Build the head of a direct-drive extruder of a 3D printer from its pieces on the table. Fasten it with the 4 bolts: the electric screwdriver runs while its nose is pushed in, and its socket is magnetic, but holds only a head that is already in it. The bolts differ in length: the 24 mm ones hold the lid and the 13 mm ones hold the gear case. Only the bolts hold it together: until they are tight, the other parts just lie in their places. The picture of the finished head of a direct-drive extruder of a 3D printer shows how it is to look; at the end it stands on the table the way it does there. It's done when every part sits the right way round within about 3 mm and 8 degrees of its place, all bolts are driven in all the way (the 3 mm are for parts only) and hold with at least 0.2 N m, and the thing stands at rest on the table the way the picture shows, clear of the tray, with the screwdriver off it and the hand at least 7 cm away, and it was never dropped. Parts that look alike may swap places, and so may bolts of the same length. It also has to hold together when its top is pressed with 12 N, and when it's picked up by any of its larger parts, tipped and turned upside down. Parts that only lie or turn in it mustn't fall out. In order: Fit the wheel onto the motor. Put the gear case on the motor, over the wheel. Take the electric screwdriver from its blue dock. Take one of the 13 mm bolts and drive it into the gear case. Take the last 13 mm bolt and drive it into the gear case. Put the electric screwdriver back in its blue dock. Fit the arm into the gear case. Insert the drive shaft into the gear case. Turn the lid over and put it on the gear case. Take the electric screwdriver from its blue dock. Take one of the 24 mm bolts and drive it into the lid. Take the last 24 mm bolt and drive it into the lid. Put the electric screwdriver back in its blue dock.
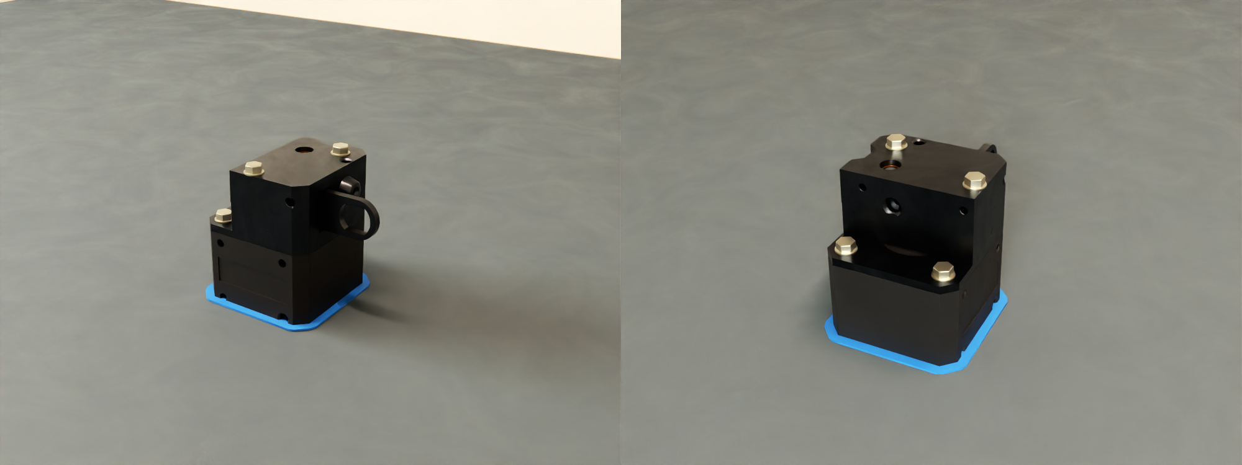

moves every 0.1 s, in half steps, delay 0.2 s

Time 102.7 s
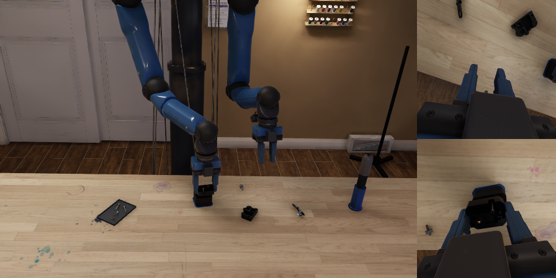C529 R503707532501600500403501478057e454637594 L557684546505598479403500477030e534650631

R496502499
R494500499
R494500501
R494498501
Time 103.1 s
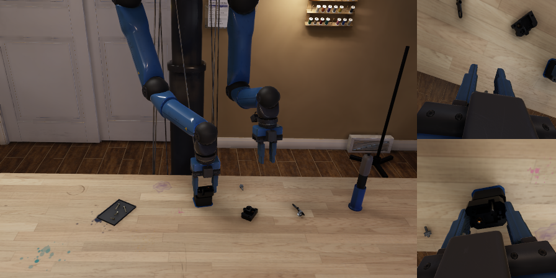C529 R503708531501600500403501478057e454637594 L557684546505598479403500477030e534650631

R496498501
hold
R500500500
R500502498
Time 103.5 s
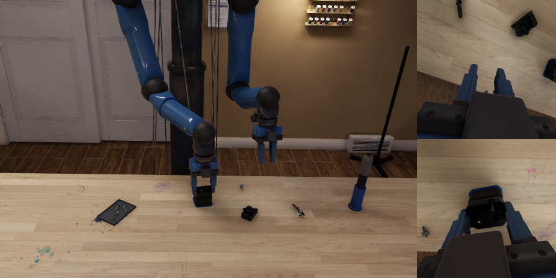C529 R501708531501600500403501478057e453638595 L557684546505598479403500477030e534650631

R500502500
R500502500
R500502500
R500502500
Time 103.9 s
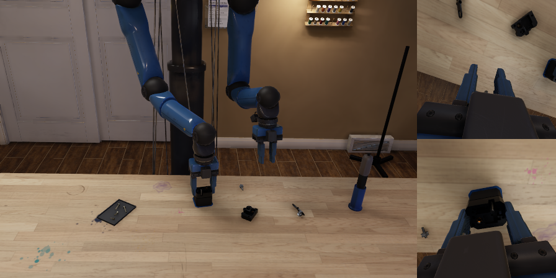C529 R501708531501600500403501478057e454638594 L557684546505598479403500477030e534650631

R500502502
R500504500
hold
R500500500
hold
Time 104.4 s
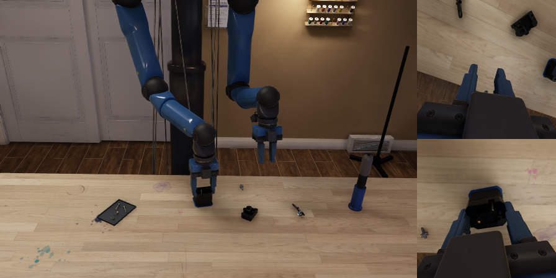C529 R501709531501600500403501478057e454638594 L557684546505598479403500477030e534650631

hold
hold
hold
hold
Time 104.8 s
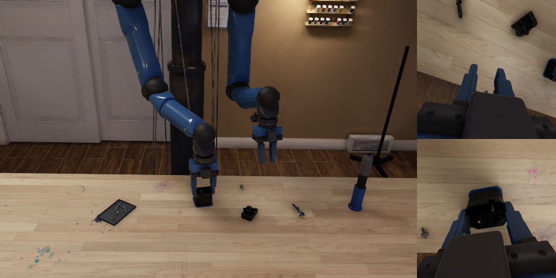C529 R501709531501600500403501478057e454638594 L557684546505598479403500477030e534650631

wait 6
R500500498
R502500498
R504502499
R504502501
R503500504
R501500506
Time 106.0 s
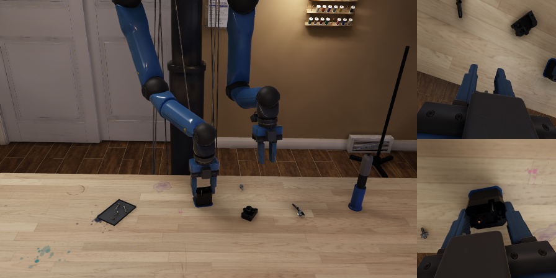C529 R501709531500600500403500478057e454637594 L557684546505598479403500477030e534650631

R499502504
R497502505
R494502503502500500500
R496502499
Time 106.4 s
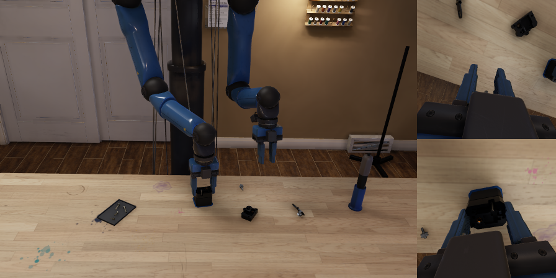C529 R501709531501600500403501478057e454638595 L557684546505598479403500477030e534650631

hold
R499502496
R501502496
R504502497
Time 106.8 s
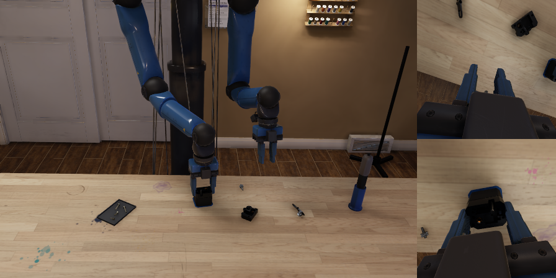C529 R501709531501600501403501477057e453638594 L557684546505598479403500477030e534650631

R504502499
R504500501
R503500504
hold
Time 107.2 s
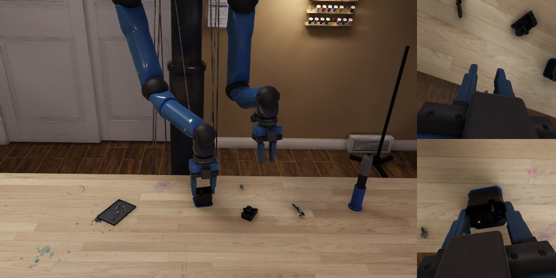C529 R501709531500600501403501478057e454637594 L557684546505598479403500477030e534650631

R498500502
hold
R498502500
hold
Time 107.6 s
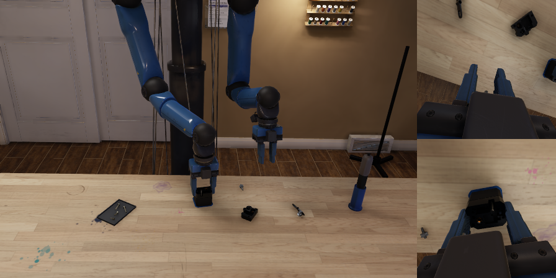C529 R501709531501600500403501478057e454638594 L557684546505598479403500477030e534650631

R500500500
hold
hold
hold
R500502500
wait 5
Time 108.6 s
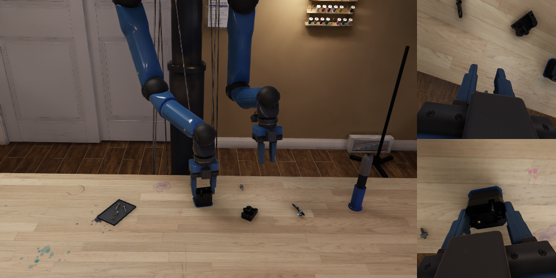C529 R501709531501600500403501478057e454637594 L557684546505598479403500477030e534650631

hold
hold
R500502500500500500514
R500502500500500500511
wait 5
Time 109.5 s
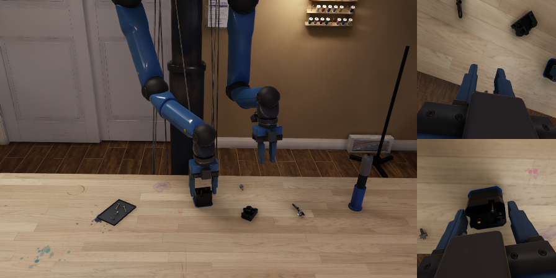C529 R501710531500600500403500478068e454638594 L557684546505598479403500477030e534650631

hold
hold
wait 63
R500492500
R500482502
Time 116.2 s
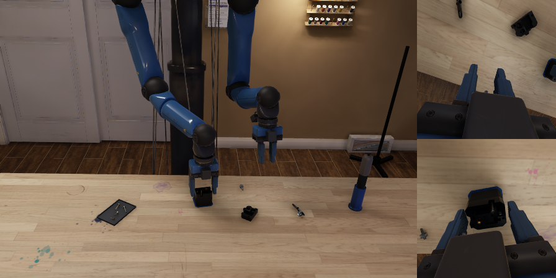C529 R501709531501600500403501478068e454637594 L557684546505598479403500477030e534650631

R500470502
R500458500
R498460498
R498470498
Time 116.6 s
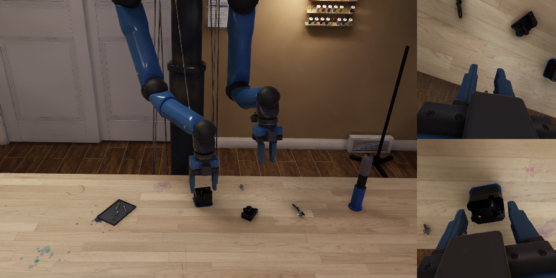C529 R501704531501600500403501478068e453638595 L557684546505598479403500477030e534650631

R500482500
hold
hold
hold
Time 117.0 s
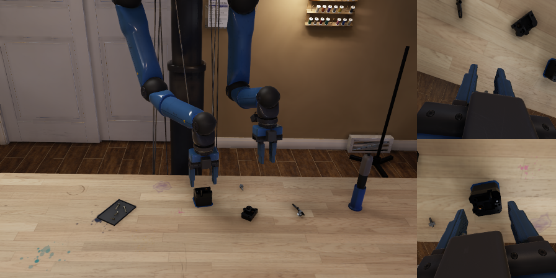C529 R501699531501600500403501478068e453638595 L557684546505598479403500477030e534650631

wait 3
R500490500e500490500 L500490500e500490500
R500474500e500474500 L500474500e500474500
R500460500e500460500 L500460500e500460500
R500456502e500454500 L500456502e500454500
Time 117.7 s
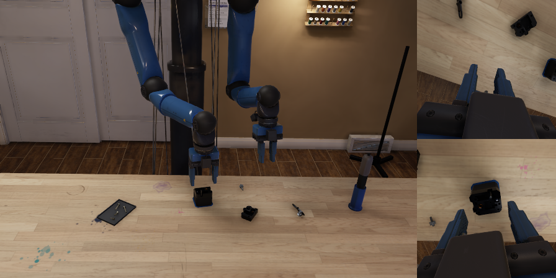C529 R501697531501600500403501478068e453637595 L557683546505598479403500477030e534650631

R500460502e500460500 L500460502e500458500
R500474500 L500474500e500472500
hold
hold
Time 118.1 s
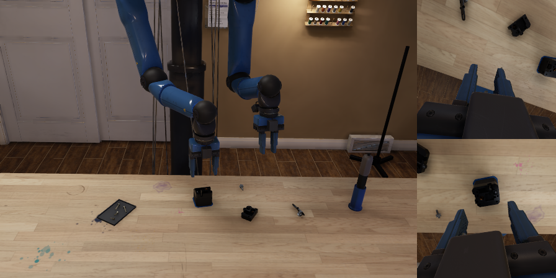C529 R501688531501600500403501478068e453628595 L557674546505598479403500477030e534640631

hold
hold
hold
hold
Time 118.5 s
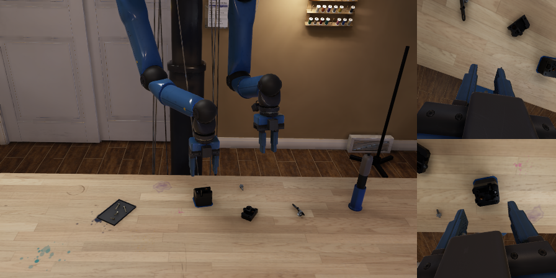C529 R501688531501600500403501478068e453627595 L557673546505598479403500477030e534639631

hold
hold
hold
hold
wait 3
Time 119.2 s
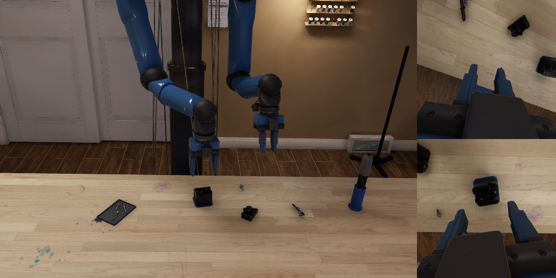C529 R501688531501600500403501478068e453627595 L557673546505598479403500477030e534639631

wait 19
R498498500500500500505 L500498500500500500506
R486500498 L512500500500496500500
R469504495498502498506 L530502499498490500509
R443508490495504497500 L552504495498484498500
R422510483495504497512 L570504494498480498511
R408512483496506499500 L584504492498476498500
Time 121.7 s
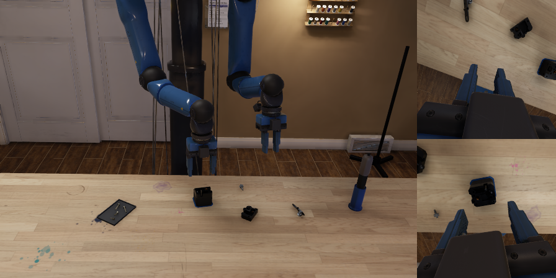C529 R498688531501600500402501478068e451628596 L561673546505598479404499473036e535639631

R402514485496508499505 L592504492498474498507
R400516485498508500500 L598502493498474498500
R400514485500508502505 L600500493498476498507
R400514485500508502500 L600502493500478498500
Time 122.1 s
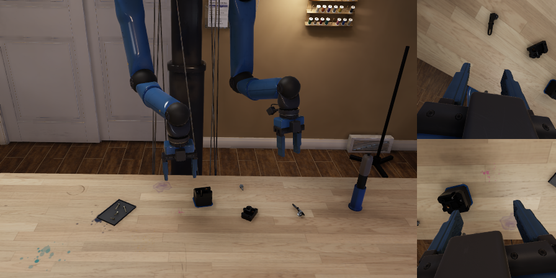C529 R479691527503600496402503483085e441632601 L578675544510597479410499457054e538639625

R400516483500510502503 L602502492500478498505
R398516483500510502500 L601502495500478498500
R398514485502510502500 L597504497502480500500
R404512486505508503500 L590504495502484502500
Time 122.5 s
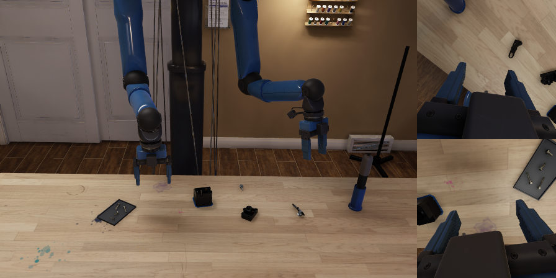C529 R456694523503600496401502489093e434634602 L601675543514597480419499442066e546637617

R416510484505508503500 L584504494502486502500
R435508489502506502500 L564504495502488502500
R456504493502504502500 L540502497502492500500
R477500496 L518500499
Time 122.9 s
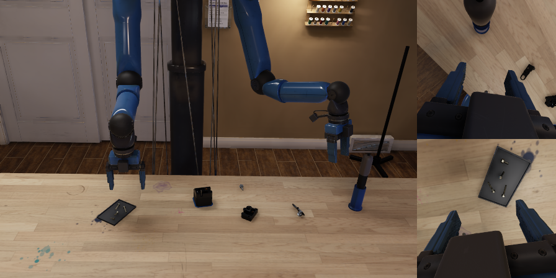C529 R435697519501600499400501496093e428633599 L621676542515597483427499432066e558632608

hold
hold
hold
R500500500 L500500500
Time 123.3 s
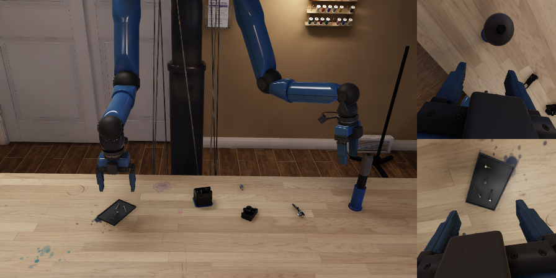C529 R429698518501600500400501498093e427633598 L627677541515598485430500429066e561630606

hold
hold
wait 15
L505502495
L512506486
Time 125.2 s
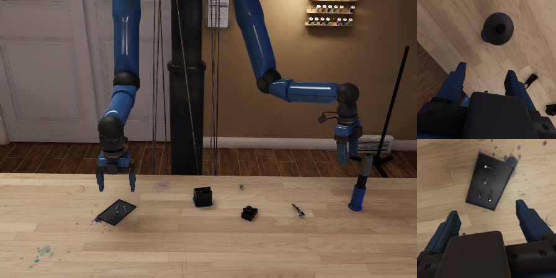C529 R429698518501600500400501498093e427633598 L627677541515598485429500429066e561630606

L522514474500500500497
L532520464500500500507
L536520461500500500490
L535514466500500500494
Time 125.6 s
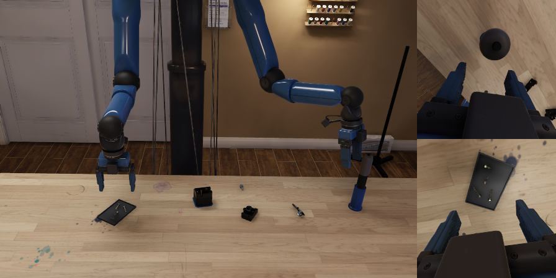C529 R429698518501600500400501498093e427633598 L630679537515598485429500429065e564628603

L529508471500500500489
L525504477
L516500485
hold
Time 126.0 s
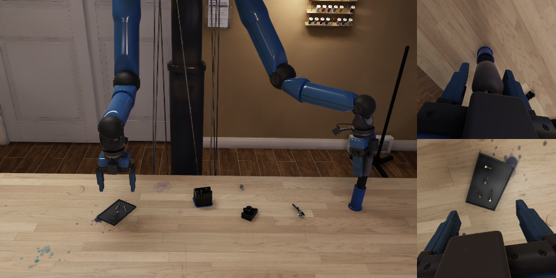C529 R429698518501600500400501498093e427633598 L638682530515598485430500429057e572622596

hold
L500500500500500500460
L500500500500500500460
L500500500500500500462
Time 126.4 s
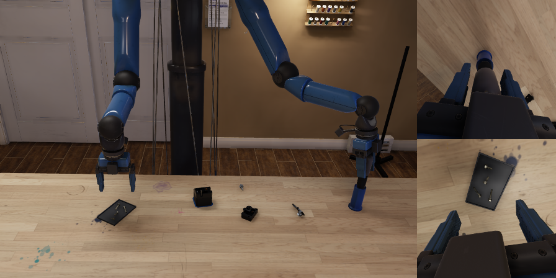C529 R429698518501600500400501498093e427633598 L639682529515598485430500429045e574619594

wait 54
R500502498500504500491
R499508494498512500500
R496514489498522498467
R493520483498536498500
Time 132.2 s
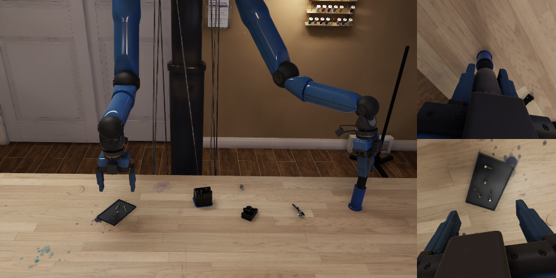C529 R429698518501600500400501499093e427633598 L639682529515598485430500429038e574619593

R492526477498546500460
R491528473498552500460
R491530473500554498460
R492528475500550500460
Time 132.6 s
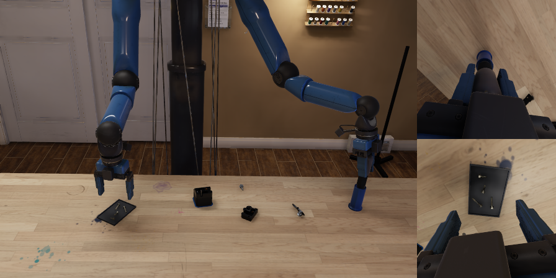C529 R428703514501600498403501524091e426631594 L639682529515598485430500429038e574619593

R493524481500544500460
R496516487502532500500
R497510492502518500500
R497502496500508500500
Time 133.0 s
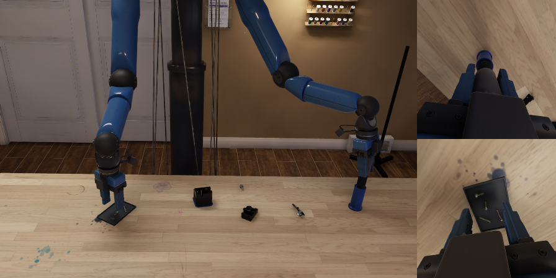C529 R426709509500600498419501559045e426627586 L639682529515598485430500429038e574619593

hold
hold
hold
hold
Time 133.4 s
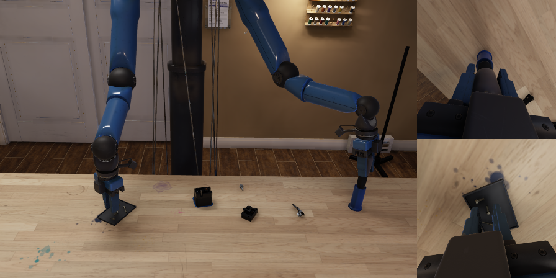C529 R426710508500600499425501566022e426626584 L639682529515598485430500429038e574619593

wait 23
R500500500500500500490
R500502500496500503500
R500504500489500508500
R500508500481500518500
R500510498474498525500
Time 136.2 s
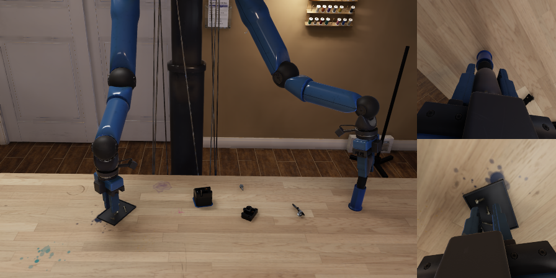C529 R426710508500600498425501566022e426626584 L639682529515598485430500429038e574619593

R500510500468498528500
R498510500465498530500
R498510500468498528500
R500508498475498521500
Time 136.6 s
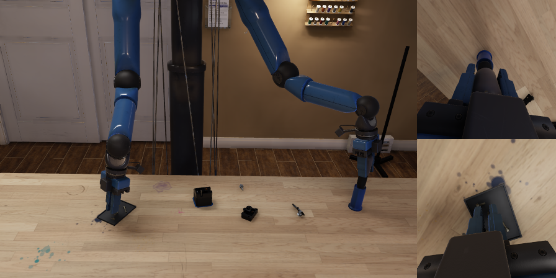C529 R426713508483596480424501565012e429632595 L639682529515598485430500429038e574619593

R502508498484500513500
R500512500493500505500
R500512502
R498512502
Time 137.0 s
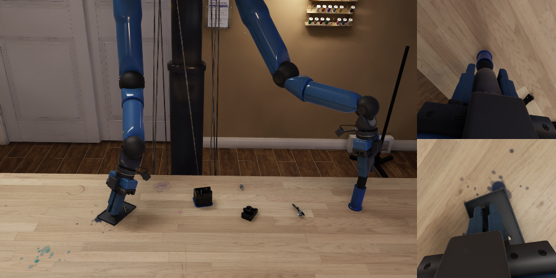C529 R426715507469587462424501564012e431635603 L639682529515598485430500429038e574619593

R500508500
R500502500500500500488
hold
hold
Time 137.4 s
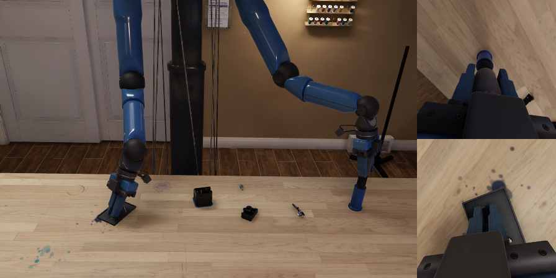C529 R426717507468586461423501564012e431634602 L639682529515598485430500429038e574619593

hold
hold
hold
hold
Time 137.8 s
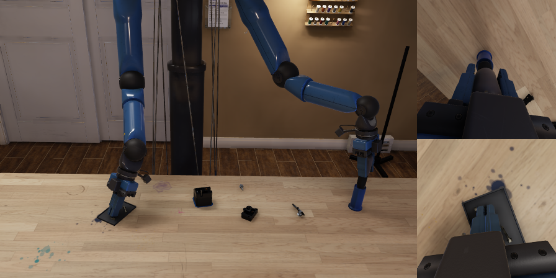C529 R425717508468587461423501564003e431634603 L639682529515598485430500429038e574619593

hold
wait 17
R500500502
R500494510
R500492512
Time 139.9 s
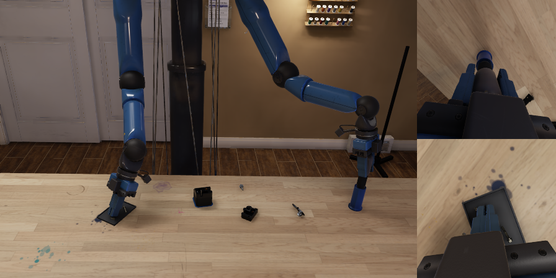C529 R426717507468587461423501564003e431634602 L639682529515598485430500429038e574619593

R499502508
R500508502
hold
R500502500500500500514
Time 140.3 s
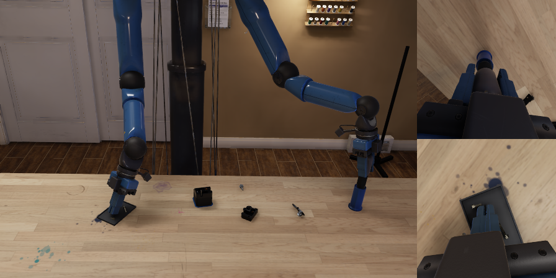C529 R425716509468587461423501564003e431635605 L639682529515598485430500429038e574619593

R498502502500500500506
hold
hold
R500502500505500495500
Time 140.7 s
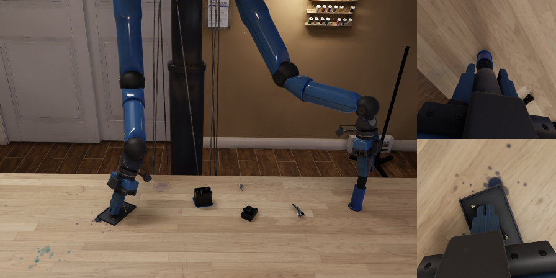C529 R426717509468586461423501564005e431635605 L639682529515598485430500429038e574619593

R500502500516500487500
R500502500523500482500
R500504502525500479500
R500504502526500477500
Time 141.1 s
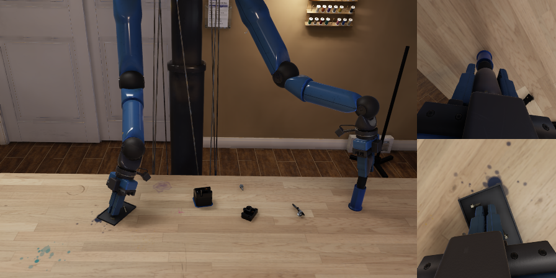C529 R426717510472590466423501564007e430635603 L639682529515598485430500429038e574619593

R501504504526500477500
R503504504526500477500
R502502502526500477500
R502502502519500482500
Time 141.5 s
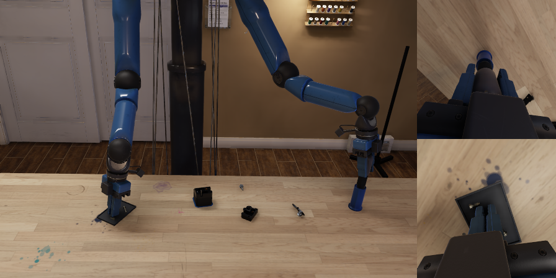C529 R426718510488598485423501564007e428631593 L639682529515598485430500429038e574619593

R500502500509500492500
R500502500
R500502500500500500500
hold
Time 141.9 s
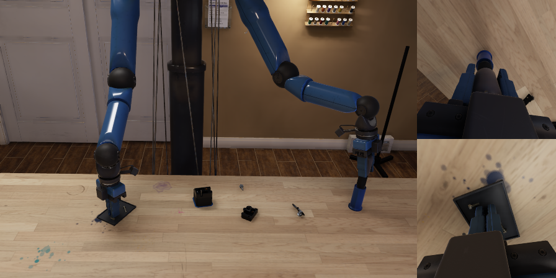C529 R426718510500600499423501564007e426625583 L639682529515598485430500429038e574619593

hold
R500502500500500500493
hold
hold
hold
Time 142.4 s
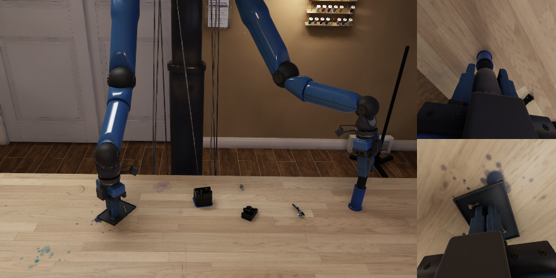C529 R426718510500600500423501564007e426625582 L639682529515598485430500429038e574619593

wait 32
L500496500
R500498500 L498484500
R500494500 L498466500
R498488500 L498448500
